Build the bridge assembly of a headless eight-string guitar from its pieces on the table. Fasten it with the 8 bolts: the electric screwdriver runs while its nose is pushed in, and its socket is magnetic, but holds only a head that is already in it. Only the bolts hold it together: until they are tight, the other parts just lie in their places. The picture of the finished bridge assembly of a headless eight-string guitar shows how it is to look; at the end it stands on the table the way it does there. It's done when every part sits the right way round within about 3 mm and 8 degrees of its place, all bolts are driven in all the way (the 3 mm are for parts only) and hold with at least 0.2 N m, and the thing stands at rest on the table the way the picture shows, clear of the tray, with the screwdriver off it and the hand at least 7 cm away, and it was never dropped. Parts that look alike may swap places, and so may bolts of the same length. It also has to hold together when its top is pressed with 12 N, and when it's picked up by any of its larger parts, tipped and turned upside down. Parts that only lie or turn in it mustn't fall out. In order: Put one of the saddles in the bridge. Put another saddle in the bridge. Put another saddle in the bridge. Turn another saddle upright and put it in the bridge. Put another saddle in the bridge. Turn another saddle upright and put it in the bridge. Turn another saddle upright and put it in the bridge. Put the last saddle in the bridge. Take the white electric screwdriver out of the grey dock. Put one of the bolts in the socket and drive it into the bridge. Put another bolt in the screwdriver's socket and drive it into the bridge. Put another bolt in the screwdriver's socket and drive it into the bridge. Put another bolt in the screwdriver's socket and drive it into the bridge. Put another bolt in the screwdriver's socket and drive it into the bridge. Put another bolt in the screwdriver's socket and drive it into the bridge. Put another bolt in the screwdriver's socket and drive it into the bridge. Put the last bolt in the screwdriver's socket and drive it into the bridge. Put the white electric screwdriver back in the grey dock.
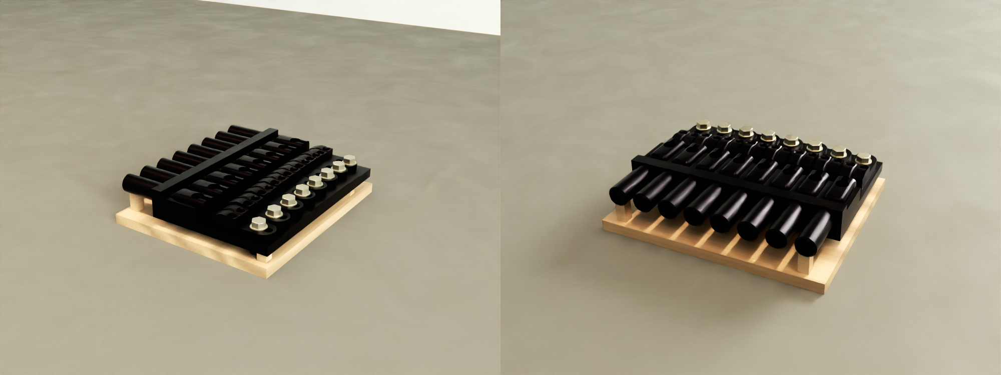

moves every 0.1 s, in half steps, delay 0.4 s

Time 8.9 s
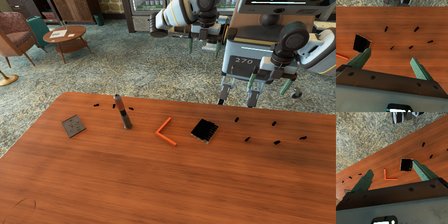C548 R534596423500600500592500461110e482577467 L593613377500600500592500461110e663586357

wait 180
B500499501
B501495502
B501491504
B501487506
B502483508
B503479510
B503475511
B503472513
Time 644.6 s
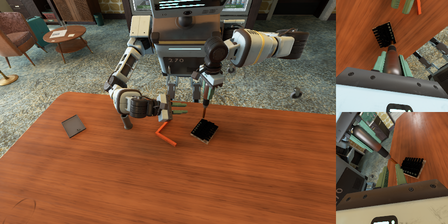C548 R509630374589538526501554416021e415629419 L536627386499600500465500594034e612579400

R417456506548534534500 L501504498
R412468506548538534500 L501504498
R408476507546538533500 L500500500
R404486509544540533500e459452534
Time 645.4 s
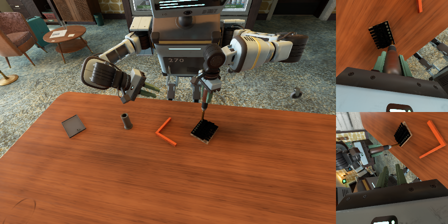C548 R476610376575563522439578486021e397603426 L536632386499600500465500594034e612580400

R401504508536548531500
R401504508534550530500
R399504507533552529500
R402502506531552528500
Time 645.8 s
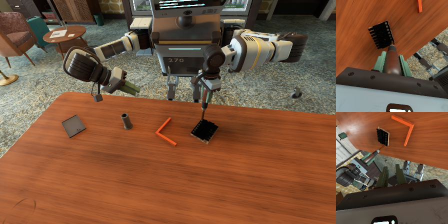C548 R454610377566573519425559531021e390597434 L536632386499600500465500594034e612580400

R403502507528554529500
R403504507528556529500
R402508506526556528500e489480523
R403516507523558527500
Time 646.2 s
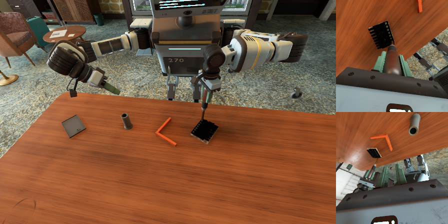C548 R433610378555582515435530570021e386593441 L536632386499600500465500594034e612580400

R405524507521558526500
R407538508519560525500
R412544506516560526500
R418556505515562525500
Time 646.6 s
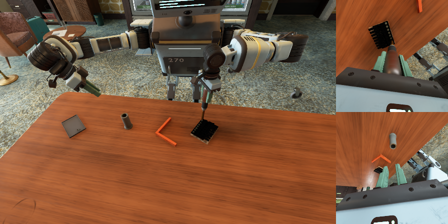C548 R412611379543590512467503594021e383589446 L536632386499600500465500594034e612579400

R424564505513562524500
R434570504510562525500
R440576504508564524500
R445580502505564522500
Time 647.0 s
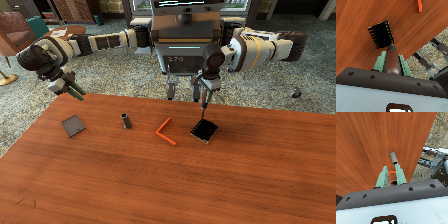C548 R394619381532594509506489599021e381590449 L536632386499600500465500594034e612579400

R445584502504562520500
R446586501502560519500
R447590503500554518500
R452592503497544514500
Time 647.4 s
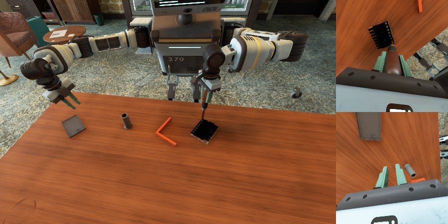C548 R378636382516599505558487580021e378595455 L536632386499600500465500594034e612579400

R458594504497534510500
R468588502499522506500e500520496
R478576500498512504500
R487554500
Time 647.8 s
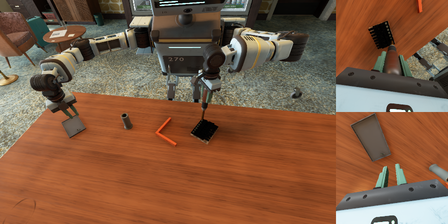C548 R367655382504600502587496549021e377601458 L536632386499600500465500594034e612579400

R496538500
R500530500
R500520500
R500512500
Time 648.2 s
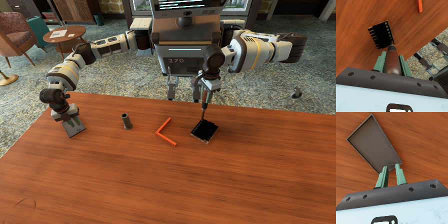C548 R360673382500600500594500535021e377605456 L536632386499600500465499594034e612580400

R500508500
R500506500
R500504500
hold
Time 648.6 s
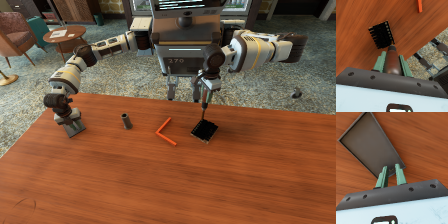C548 R360678382500600500594500535021e377607456 L536632386499600500465500594034e612580400

hold
hold
hold
hold
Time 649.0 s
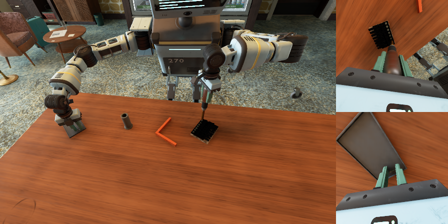C548 R360679382500600500593500535021e378607455 L536632386499600500465500594034e612580400

hold
hold
hold
hold
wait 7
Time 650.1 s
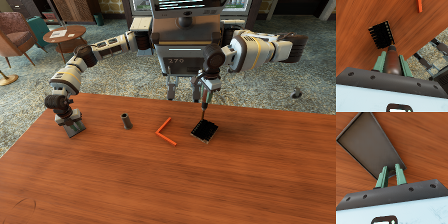C548 R360679382500600500593500536021e378607455 L536632386499600500465500594034e612580400

hold
hold
hold
hold
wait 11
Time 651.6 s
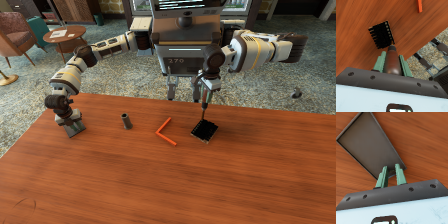C548 R360679382500600500593500536021e378607455 L536632386499600500465500594034e612580400

hold
hold
hold
hold
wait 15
